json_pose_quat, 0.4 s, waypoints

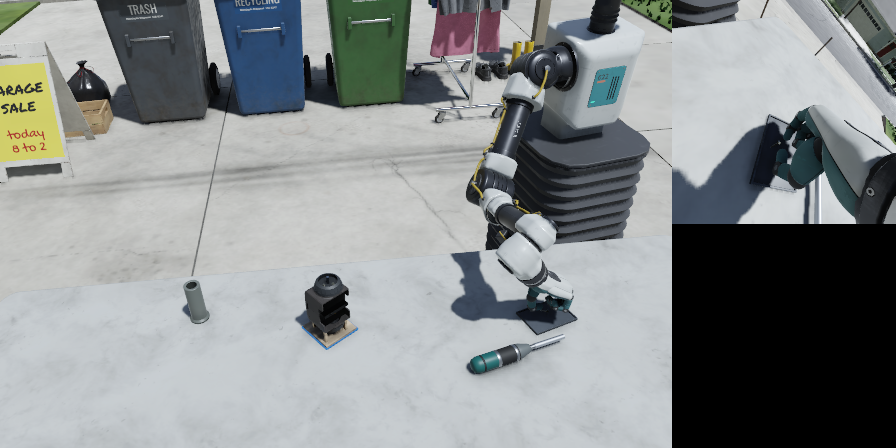R 475 -343 778, 0 -1 -100, 4 100 -1, 7, tips 17 31 107, 18 63 108, 7 43 74, -10 40 66, -21 39 59. Base. Camera 1325 -998 1750, -80 16 -58, 24 97 -6
{"arm": {"position": [0.475, -0.343, 0.778], "rotation": [0.002, 0.020, 1.000, -0.003], "gripper": 0.007, "thumb": [0.017, 0.031, 0.107], "index": [0.018, 0.063, 0.108], "middle": [0.007, 0.043, 0.074], "ring": [-0.010, 0.040, 0.066], "little": [-0.021, 0.039, 0.059]}, "base": [0.000, 0.000, 0.000]}

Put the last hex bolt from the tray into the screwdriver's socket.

{"arm": {"position": [0.470, -0.342, 0.759], "rotation": [0.001, 0.013, 1.000, -0.001], "middle": [0.006, 0.043, 0.074], "ring": [-0.010, 0.041, 0.066]}}
